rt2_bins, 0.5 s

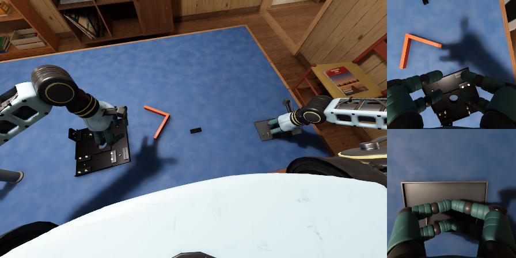R 323 -444 765, 21 0 -98, -3 -100 0, 0, tips 19 -6 109, 19 6 109, -19 5 107, -19 -5 107. L 377 173 910, -7 -20 -98, -95 32 0, 26, tips 19 21 109, 19 -21 109, -19 -21 109, -19 21 109. Base. Camera 113 -15 1366, 43 -10 -90, -22 -97 0

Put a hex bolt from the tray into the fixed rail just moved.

0 131 149 154 128 125 203 255 128 130 127 128 125 126 128 125 127 128 131 127 128 128 128 128 128 128 196 128 128 128 128 128 128 128 128 128 128 128 128 128 128 128
